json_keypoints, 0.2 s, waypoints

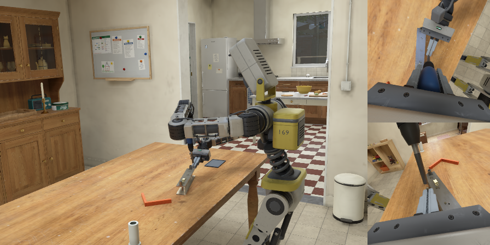R 451 -25 867, -8 91 -41, 100 8 0, 2. L 447 22 1016, 2 -24 -97, -98 -17 2, 36. Base. Camera -454 1612 1481, 50 -85 -19, -87 -50 -4
{"right": {"points": [460.5, -133.9, 916.1, 440.5, -25.7, 866.9, 462.2, -23.9, 866.9]}, "left": {"points": [444.2, 50.5, 1132.5, 419.4, 16.7, 1016.6, 474.5, 26.4, 1015.5]}, "base": [0.0, 0.0, 0.000]}

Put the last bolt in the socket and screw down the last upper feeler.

{"right": {"points": [460.4, -133.9, 916.7, 441.2, -25.7, 867.5, 461.3, -24.0, 867.5]}, "left": {"points": [444.2, 47.7, 1124.0, 424.1, 14.6, 1008.0, 469.9, 22.7, 1007.1]}, "base": [0.0, -0.1, 0.000]}
